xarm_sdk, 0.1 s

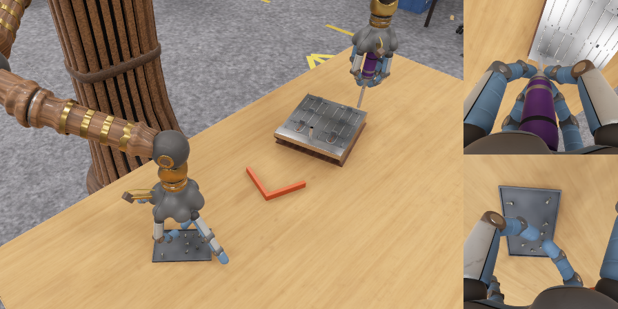R 723 -326 794, -1 0 -100, -13 99 0, 13, tips 0 -16 163, 146 0 158, 0 16 162, -146 0 158. L 761 406 950, 2 -2 -100, -15 -99 2, 21, tips 0 21 177, 22 0 178, 0 -20 177, -19 0 178. Base. Camera 1260 -660 1630, -53 51 -68, 69 72 0
right.set_servo_cartesian([723.3, -326.5, 793.8, -179.8, -0.5, -172.5])
right.set_gripper_position(56)
right.move_thumb(0.0, -16.4, 162.6)
right.move_index(146.0, 0.0, 157.6)
right.move_middle(0.4, 16.0, 162.5)
right.move_ring(-146.0, -0.3, 157.6)
left.set_servo_cartesian([760.8, 405.8, 950.3, 178.9, -1.6, -8.4])
left.set_gripper_position(92)
left.move_thumb(0.0, 20.8, 177.1)
left.move_index(21.8, 0.0, 177.8)
left.move_middle(0.1, -19.9, 177.0)
left.move_ring(-18.5, 0.0, 177.9)
base.move(0.0, 0.0, 0.0)

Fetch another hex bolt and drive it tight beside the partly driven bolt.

right.set_servo_cartesian([723.2, -326.5, 793.9, -179.9, -0.5, -172.5])
right.move_thumb(0.0, -15.8, 162.5)
right.move_index(146.0, 0.0, 157.5)
right.move_middle(0.4, 16.1, 162.4)
right.move_ring(-146.1, -0.3, 157.0)
left.set_servo_cartesian([760.5, 403.1, 946.4, 178.9, -1.6, -8.4])
left.set_gripper_position(27)
left.move_thumb(1.0, 4.7, 167.3)
left.move_index(-9.1, 0.2, 157.4)
left.move_middle(0.2, 5.9, 160.1)
left.move_ring(11.3, -1.1, 158.0)
